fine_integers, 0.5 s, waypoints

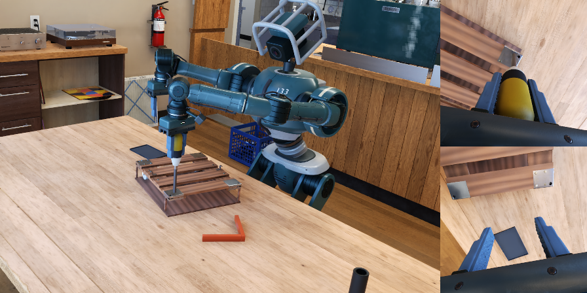R 421 -258 252, 1 0 -100, 99 -13 1, 59. L 581 35 225, 0 -1 -100, 100 4 0, 35. Base. Camera 1475 1141 803, -65 -67 -36, -73 68 8
42079,-25817,25206,23605,20711,100,5946,58124,3480,22470,21714,22693,-118,3524,0,0,0

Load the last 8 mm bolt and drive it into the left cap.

42062,-25820,25218,23603,20714,107,5946,58174,3294,22421,21710,22689,-116,0,-2,-4,-1
